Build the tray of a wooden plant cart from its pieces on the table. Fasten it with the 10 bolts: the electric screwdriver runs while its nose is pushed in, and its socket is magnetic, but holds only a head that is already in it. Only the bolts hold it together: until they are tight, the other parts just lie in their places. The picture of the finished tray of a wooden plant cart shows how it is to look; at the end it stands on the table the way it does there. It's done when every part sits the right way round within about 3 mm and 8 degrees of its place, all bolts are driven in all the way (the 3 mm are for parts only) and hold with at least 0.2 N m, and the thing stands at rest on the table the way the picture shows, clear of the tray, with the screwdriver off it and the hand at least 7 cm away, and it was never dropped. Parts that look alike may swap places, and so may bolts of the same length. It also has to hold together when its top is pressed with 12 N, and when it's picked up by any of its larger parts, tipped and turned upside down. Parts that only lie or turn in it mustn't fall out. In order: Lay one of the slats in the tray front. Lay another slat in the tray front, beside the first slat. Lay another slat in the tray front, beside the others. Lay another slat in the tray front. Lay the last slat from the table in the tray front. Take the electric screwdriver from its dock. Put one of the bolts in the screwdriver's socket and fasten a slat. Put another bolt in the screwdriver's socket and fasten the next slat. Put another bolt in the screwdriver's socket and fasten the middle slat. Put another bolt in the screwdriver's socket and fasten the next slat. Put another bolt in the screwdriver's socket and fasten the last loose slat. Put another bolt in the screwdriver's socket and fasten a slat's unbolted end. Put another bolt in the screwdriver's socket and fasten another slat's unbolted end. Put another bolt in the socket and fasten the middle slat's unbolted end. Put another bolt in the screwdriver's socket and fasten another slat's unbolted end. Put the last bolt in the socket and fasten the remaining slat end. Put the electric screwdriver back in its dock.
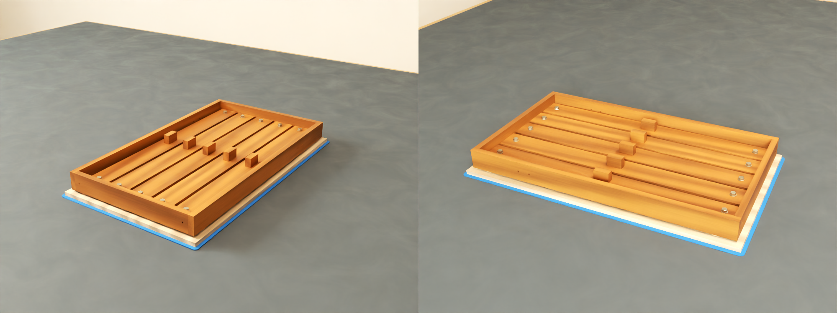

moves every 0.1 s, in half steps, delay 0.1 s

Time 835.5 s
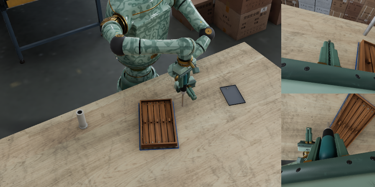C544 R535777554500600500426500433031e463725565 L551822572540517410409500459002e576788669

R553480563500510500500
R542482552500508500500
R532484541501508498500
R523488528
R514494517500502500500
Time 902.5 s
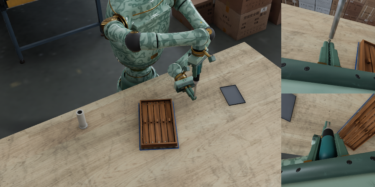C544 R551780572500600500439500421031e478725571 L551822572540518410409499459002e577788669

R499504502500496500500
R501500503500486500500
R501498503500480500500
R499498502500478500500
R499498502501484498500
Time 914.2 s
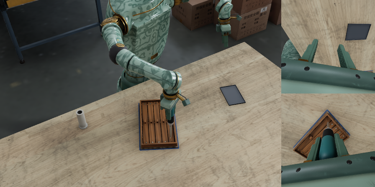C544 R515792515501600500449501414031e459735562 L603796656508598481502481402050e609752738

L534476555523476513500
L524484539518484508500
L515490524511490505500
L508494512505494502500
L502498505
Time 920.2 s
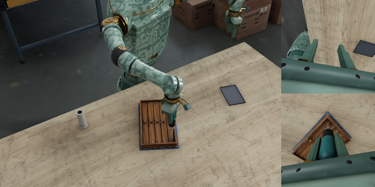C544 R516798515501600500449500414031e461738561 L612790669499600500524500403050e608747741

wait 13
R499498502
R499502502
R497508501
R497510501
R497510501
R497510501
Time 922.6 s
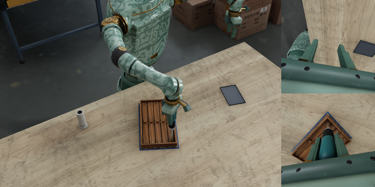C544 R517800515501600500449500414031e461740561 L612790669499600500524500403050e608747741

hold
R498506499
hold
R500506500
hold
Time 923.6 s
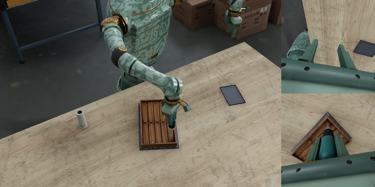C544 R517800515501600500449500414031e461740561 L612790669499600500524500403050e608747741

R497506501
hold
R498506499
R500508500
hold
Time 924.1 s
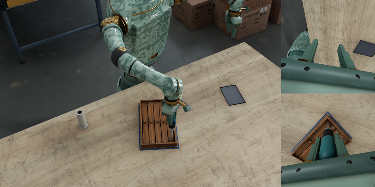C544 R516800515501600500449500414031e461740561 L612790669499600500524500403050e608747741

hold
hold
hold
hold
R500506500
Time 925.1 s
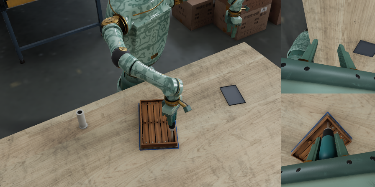C544 R517801515500600500449500414031e461740561 L612790669499600500524500403050e608747741

hold
R499506502
hold
R500508500
hold
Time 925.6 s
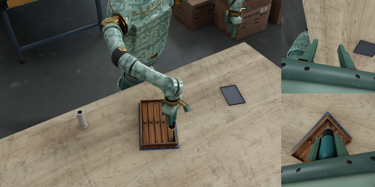C544 R517801515500600500449500414031e461740561 L612790669499600500524500403050e608747741

hold
hold
hold
hold
hold
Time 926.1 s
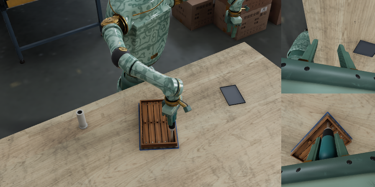C544 R517801515500600500449500414031e461740561 L612790669499600500524500403050e608747741

hold
hold
hold
hold
hold
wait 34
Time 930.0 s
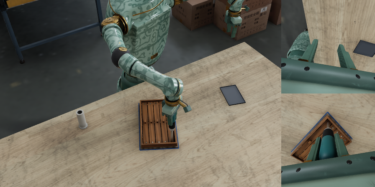C544 R517801515500600500449500414031e461740561 L612790669499600500524500403050e608747741

hold
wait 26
R499502502
R499498502
R497492503
R496482505
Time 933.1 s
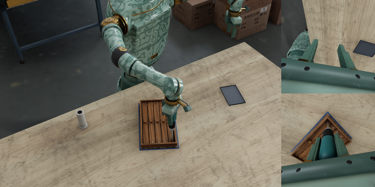C544 R517800515500600500449500414031e461740561 L612790669499600500524500403050e608747741

R490464508
R484450517
R474444523500498500500
R463444529
R451446541500498500500
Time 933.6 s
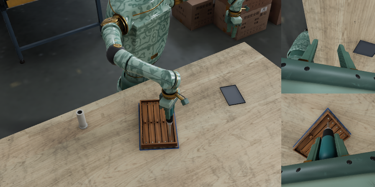C544 R513791518501600500449500414031e455734561 L612790669499600500524500403050e608747741

R441450553500496500500
R432456557
R428462558502498501500
R427466559
R428468562504498502500
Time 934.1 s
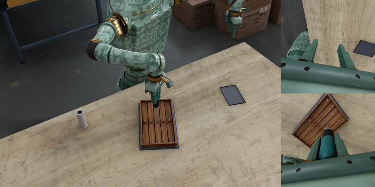C544 R497779531501600499451500413031e431728563 L612790669499600500524500403050e608747741

R425472565501496503500
R425474565501496503500
R430472563
R435472561502498501500
R446476552502498501500
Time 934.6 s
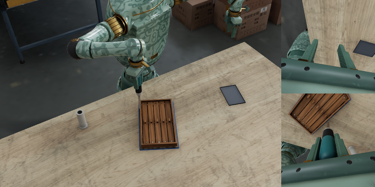C544 R477771549501600499454500411031e409731570 L612790669499600500524500403050e608747741

R453480545502498501500
R467486534
R480490520501498503500
R491494509
R497496503500500500500
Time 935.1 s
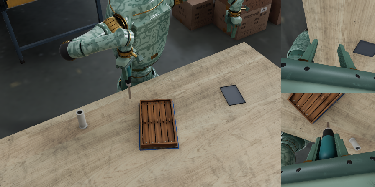C544 R467767559500600500455500410031e400737574 L612790669499600500524500403050e608747741

R499498502
R499498502
hold
hold
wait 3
B499496495
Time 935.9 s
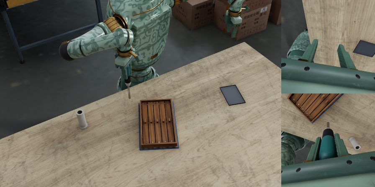C544 R466767560500600500455500410031e400737575 L612790669499600500524500403050e608747741

B498486483
B496475470
B494465459
B493459452
B493457449
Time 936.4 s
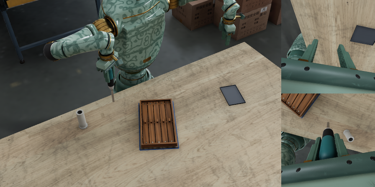C544 R441767554500600500446500416031e381737576 L598790648498600500513500401050e603747724

B493459451
B493463457
B495472468
B498484481
hold
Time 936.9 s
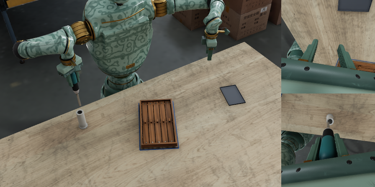C544 R402767551501600500434501425031e344737582 L572790618499600500497500400050e588747690

hold
hold
hold
hold
hold
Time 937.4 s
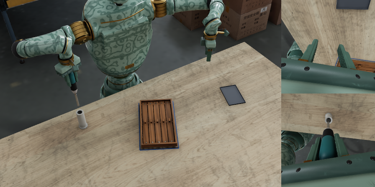C544 R402767551500600500433500425031e342737583 L572790618499600500497500400050e587747688

hold
hold
hold
hold
hold
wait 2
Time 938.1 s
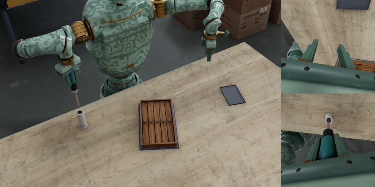C544 R402767551500600500433500425031e342737582 L572790618499600500497500400050e587747688

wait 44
R499504502
R500512500
R498522499
R496532498
R496540498
R496544498
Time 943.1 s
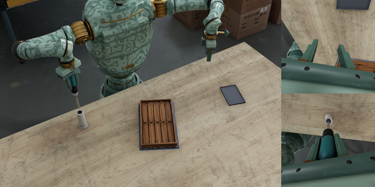C544 R402772550500600500433500425031e341740583 L572790618499600500497500400050e587747688

R498546499
R500550500
R499550502
R499548502
R500550500
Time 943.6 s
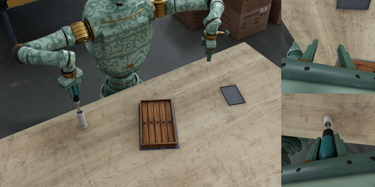C544 R402786550500600500433500425031e339745584 L572790618499600500497500400050e587747688

R502550501
R501544503
R498536504
R499528502
R499518502
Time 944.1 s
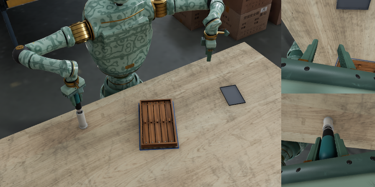C544 R402800550500600500433500425031e339748585 L572790618499600500497500400050e587747688

R499510502
R499506502
R499504502
R499502502501500498529
hold
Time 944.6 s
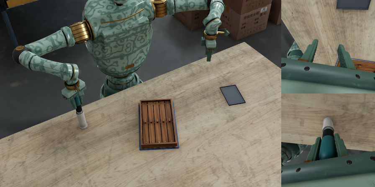C544 R402804550500600500433500425031e338749586 L572790618499600500497500400050e587747688

hold
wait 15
R500498500
R500492500
R500482500
R500470500
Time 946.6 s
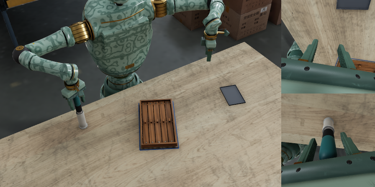C544 R402803550501600500433501425060e338749586 L572790618499600500497500400050e587747688

R500460500
R499448502
R497438501
R497434501
R499436502
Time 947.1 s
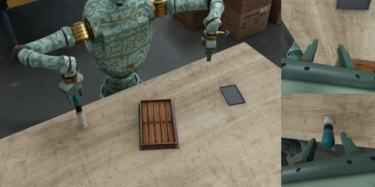C544 R401791550501600500433501425060e339747585 L572790618499600500497500400050e587747688

R501442503
R502450501
R500462500
R497476501
R497488501
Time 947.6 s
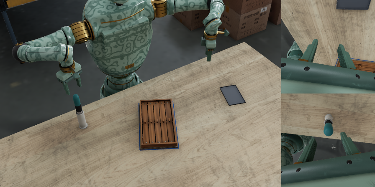C544 R402776550501600500433501425060e340743584 L572790618499600500497500400050e587747688

R499496502
hold
hold
hold
hold
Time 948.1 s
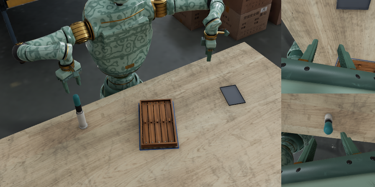C544 R401775550501600500433501425060e340742583 L572790618499600500497500400050e587747688

hold
hold
hold
hold
hold
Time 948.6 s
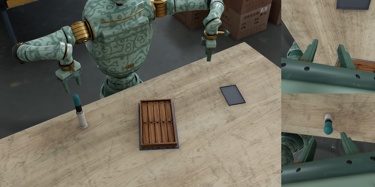C544 R401775550501600500433501425060e340742583 L572790618499600500497500400050e587747688

done
